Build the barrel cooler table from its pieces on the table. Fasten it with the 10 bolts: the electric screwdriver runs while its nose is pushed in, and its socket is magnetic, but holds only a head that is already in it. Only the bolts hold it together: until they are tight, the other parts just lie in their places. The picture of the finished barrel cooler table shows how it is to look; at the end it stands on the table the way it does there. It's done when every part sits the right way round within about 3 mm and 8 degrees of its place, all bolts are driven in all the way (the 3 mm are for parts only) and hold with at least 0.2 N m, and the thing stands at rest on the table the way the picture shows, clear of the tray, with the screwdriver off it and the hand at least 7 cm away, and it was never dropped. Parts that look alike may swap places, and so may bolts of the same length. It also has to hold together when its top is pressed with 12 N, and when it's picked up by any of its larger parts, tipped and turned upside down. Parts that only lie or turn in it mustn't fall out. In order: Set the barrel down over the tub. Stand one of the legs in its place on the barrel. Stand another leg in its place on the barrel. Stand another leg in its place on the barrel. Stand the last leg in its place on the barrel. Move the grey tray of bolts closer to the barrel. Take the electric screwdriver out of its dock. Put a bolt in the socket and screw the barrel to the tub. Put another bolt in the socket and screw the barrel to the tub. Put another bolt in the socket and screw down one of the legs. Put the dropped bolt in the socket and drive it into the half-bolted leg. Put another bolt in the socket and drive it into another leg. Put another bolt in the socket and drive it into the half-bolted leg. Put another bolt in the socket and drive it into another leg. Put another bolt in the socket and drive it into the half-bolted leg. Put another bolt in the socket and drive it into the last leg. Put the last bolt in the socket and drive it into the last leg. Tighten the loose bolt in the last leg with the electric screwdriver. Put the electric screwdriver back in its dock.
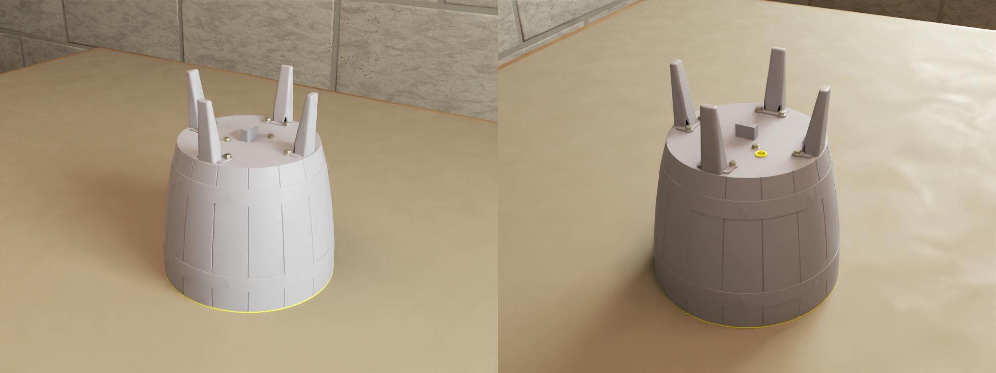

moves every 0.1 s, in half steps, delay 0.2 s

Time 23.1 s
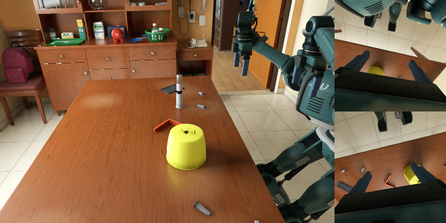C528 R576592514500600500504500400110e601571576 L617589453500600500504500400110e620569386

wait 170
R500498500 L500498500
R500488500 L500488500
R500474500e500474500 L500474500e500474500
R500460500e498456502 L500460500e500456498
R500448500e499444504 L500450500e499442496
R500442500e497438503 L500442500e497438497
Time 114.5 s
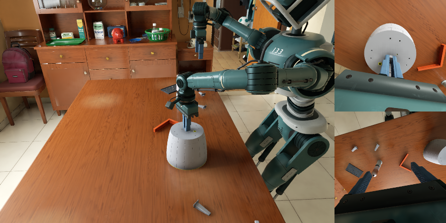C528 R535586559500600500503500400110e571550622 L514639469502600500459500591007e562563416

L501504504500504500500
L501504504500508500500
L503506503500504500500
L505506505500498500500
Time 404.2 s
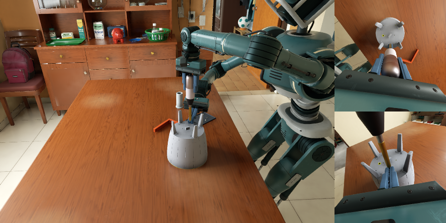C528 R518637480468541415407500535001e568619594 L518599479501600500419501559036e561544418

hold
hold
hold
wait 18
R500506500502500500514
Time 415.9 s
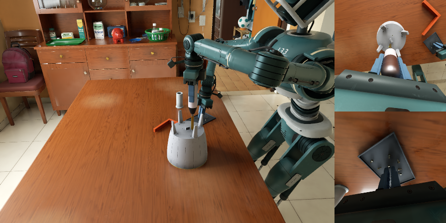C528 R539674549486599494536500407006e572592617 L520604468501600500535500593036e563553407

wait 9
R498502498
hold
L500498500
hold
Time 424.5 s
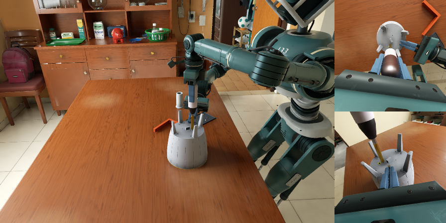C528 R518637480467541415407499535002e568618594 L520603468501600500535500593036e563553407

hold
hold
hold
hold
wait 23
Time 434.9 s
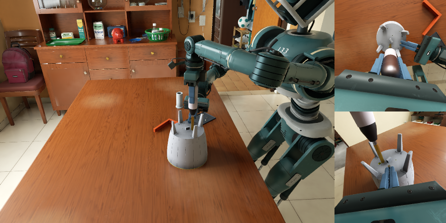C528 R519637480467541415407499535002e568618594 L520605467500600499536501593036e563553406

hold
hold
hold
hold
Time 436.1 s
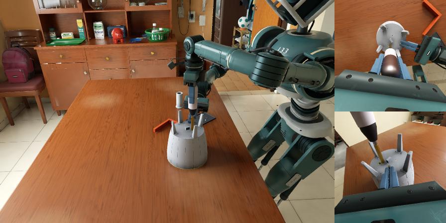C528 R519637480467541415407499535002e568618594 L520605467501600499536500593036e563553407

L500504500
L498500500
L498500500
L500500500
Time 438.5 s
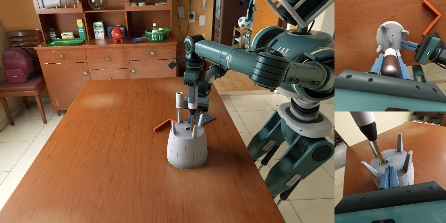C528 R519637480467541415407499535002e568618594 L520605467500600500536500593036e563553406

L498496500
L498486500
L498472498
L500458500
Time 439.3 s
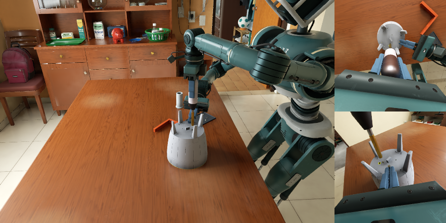C528 R519637480467541415406499535002e568618594 L520598468501600500536500593036e563550407

L499492523
L501494514
hold
hold
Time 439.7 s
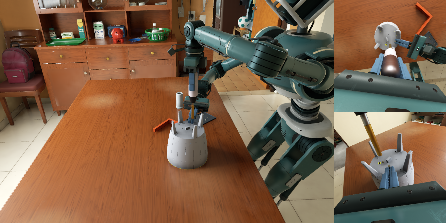C528 R519637480467541415406499535002e568618594 L520593473501600500536500593036e562547412

hold
hold
hold
hold
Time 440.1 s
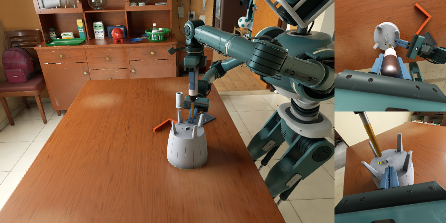C528 R519637480467541415406499535002e568618594 L520593474501600500536500593036e562547412

hold
hold
L498498500
hold
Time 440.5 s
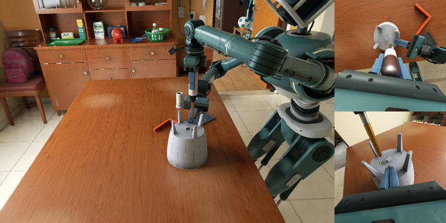C528 R519637480467541415406499535002e568618594 L520593473501600500536500593036e562547412

hold
hold
hold
hold
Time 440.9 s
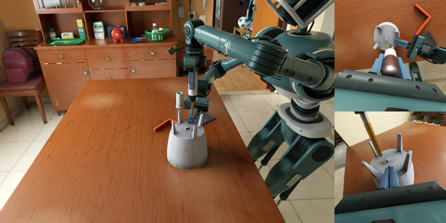C528 R519637480467541415406499535002e568618594 L520593474501600500536500593036e562547412

hold
hold
hold
hold
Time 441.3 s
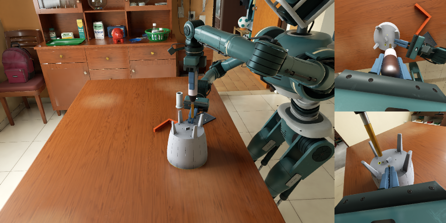C528 R519637480467541415406499535002e568618594 L520593474501600500536500593036e562547412

hold
hold
hold
hold
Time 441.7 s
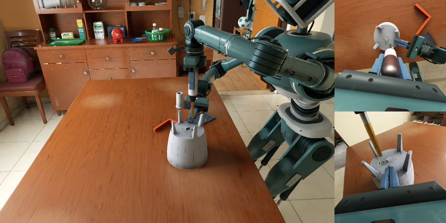C528 R519637480467541415406499535002e568618594 L520593474501600500536500593036e562547412

hold
hold
hold
R500506500
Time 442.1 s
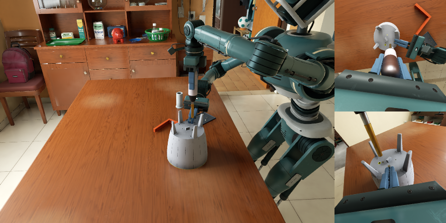C528 R519637480467541415406499535002e568618594 L520593474501600500536500593036e562547412

R500502500
R500498500
R500494500
R500492500
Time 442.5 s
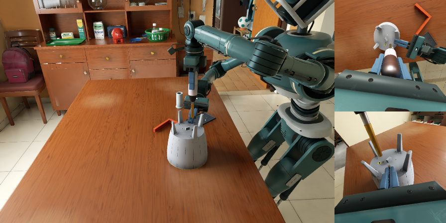C528 R519637480468541415407500536002e568618594 L520593474501600500536500593036e562547412

R500494500
hold
hold
hold
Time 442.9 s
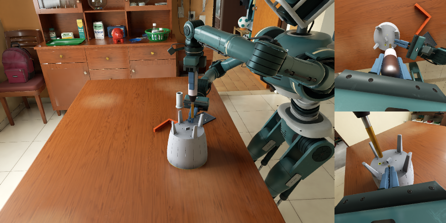C528 R519636480468542415407500535002e568618594 L520593474501600500536500593036e562547412

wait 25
L501498504
L498502511
L494506520
L491506524
L491506522
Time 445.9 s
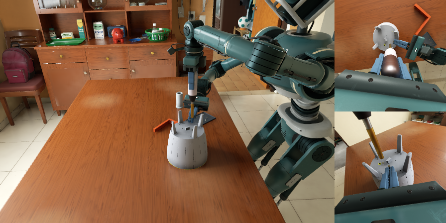C528 R518636480468542415407500536002e568618594 L520594475501600500536500593036e562547413

L495506513
L499506504
R500498500
hold
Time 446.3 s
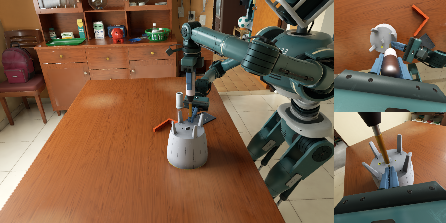C528 R518636480468542415407500536002e568618594 L518595479501600500536500593036e560548417

hold
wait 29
L498498500
L498502502
L498506502
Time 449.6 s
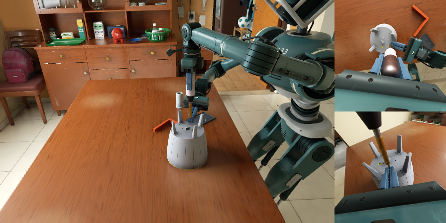C528 R518636480468542415407500536002e568618594 L518596479501600500536500593036e560548417

L500508502
hold
L500502500
hold
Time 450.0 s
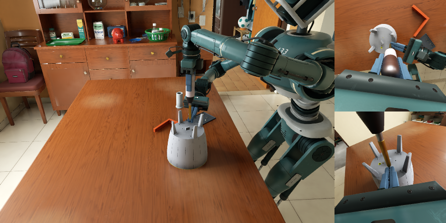C528 R518636480468542415407500536002e568618594 L518597479501600500536500593036e559549417

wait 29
L502500500
L502502500
L502504500500488500500
L500504500500466500500
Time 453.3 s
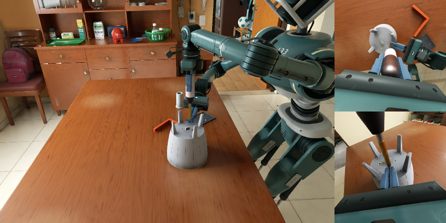C528 R518636480468542415407500536002e568618594 L518598479501600500536500593036e559549417

L500502500500448500500
L500502502498440500500
L500502502498440498500
L500502502500440498500
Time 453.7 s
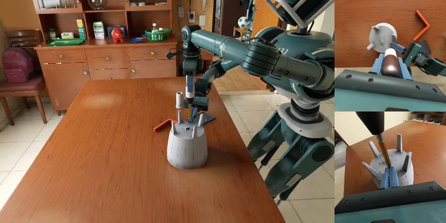C528 R518637480468542415407500535001e568618594 L518598479500600500516499599036e560548416

L500502502500440500500
L500502502500442500500
L500500502500442500500e505486503
L500500500500440500500
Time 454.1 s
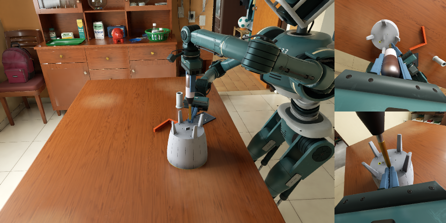C528 R518636480468542415407500536002e568618594 L518598479501600500467500594036e560546418

L500502500500440500500
L500502500500440500500
L500502500500452500500
R500498502498500500500 L500500500498474500500
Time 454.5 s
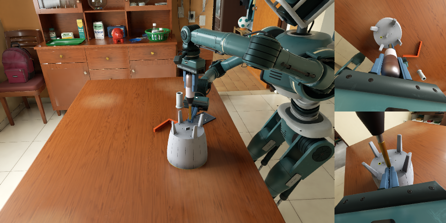C528 R518636480468542415407500536002e568618594 L518598480501600500434500575036e561544418

hold
R500498502
hold
hold
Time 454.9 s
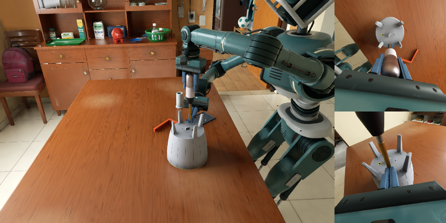C528 R518636480468542415406500535002e568618594 L518598480501600500419501559036e561543418

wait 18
L500500500500506500500
L500500498500526500500
L500500498500548500500
L502502498500558500500
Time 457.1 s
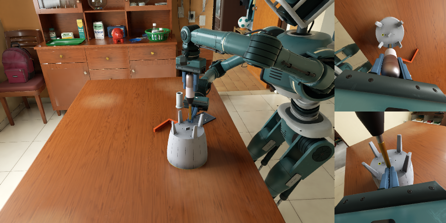C528 R518636480468542415407500536002e568618594 L518598480501600501420501560036e561544418

L502502500498560502500
L502502500498560502500
L500500500498560500500
L500500500500558500500
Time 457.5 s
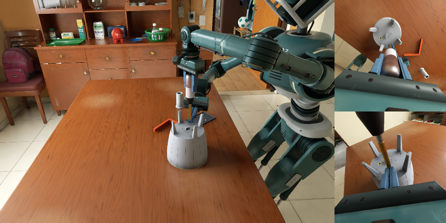C528 R518636480468542415407500535000e568618594 L518598479501600501448500586036e560546417

L502500500500560500500e498504498
L502498502502560502500
L500498500502560500500
R500500500 L500498500500496500500
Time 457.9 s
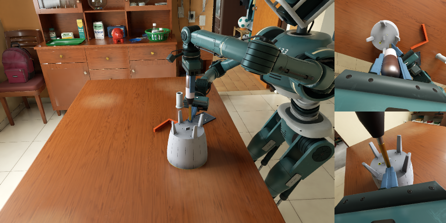C528 R518636480468541415407500536000e568618595 L518599479501600499489501599036e560547417

hold
hold
hold
hold
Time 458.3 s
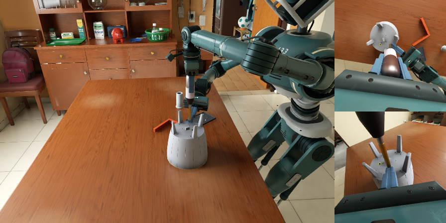C528 R518636480468541415407500536000e568617595 L518599479500600499499501600036e560548417

hold
hold
L500496500500502500500
L500494500500506500500
R500502500 L500492498502516500500
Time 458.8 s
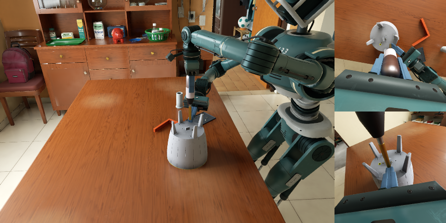C528 R518636480468541415407500536000e568617595 L518598479500600499499501600036e559548417

R500504500 L500490498502528500500
R500506500 L500488498502536500500
L500488498500536500500
L499488496500530500500
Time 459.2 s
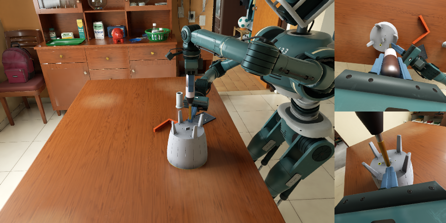C528 R518636480468541415407500536000e568618595 L518597479501600500510500599036e560548417

L497488495502524500500
L494488491502516500500
L489486486
L489486486
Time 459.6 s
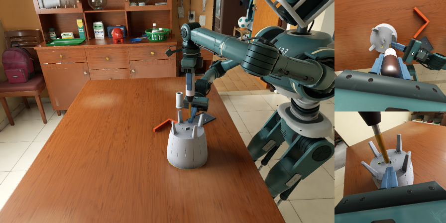C528 R518637480468541415407500536000e568618595 L518595478501600501532499595036e559549416

L492488490
L494492493
hold
hold
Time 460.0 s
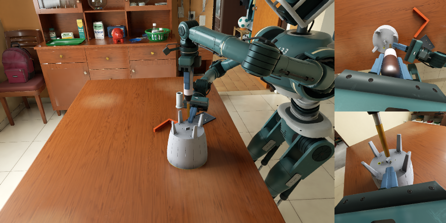C528 R518637480468541415407500536000e568618595 L516593476501600501535499594036e560548416

hold
hold
hold
hold
hold
hold
L500498500
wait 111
R503496503
R504490509
R509484521
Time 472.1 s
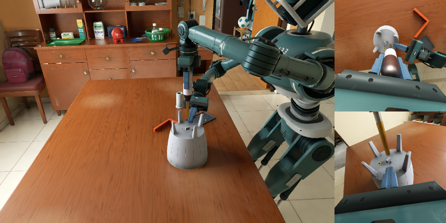C528 R518637480468541415407500536000e568618595 L515593475501600501535499594036e560548416

R514480536
R522474553502498500514
R526466564506496499508
R528472565514486497500
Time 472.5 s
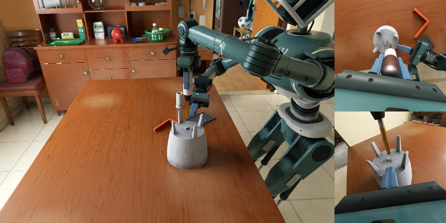C528 R521633487468542415406500535000e571615602 L515593475501600501535499594036e560548416

R529496557529472494500
R527518549541462493500
R526528544546458494500
R523530542546458496500
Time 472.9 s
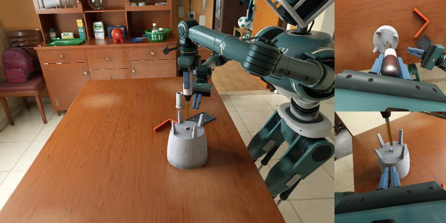C528 R527631500483558420402498519006e571603610 L515593475501600501535499594036e560548416

R523528542547458498500
R522526544547458502500
R520528545548460506500
R516528548547460510500
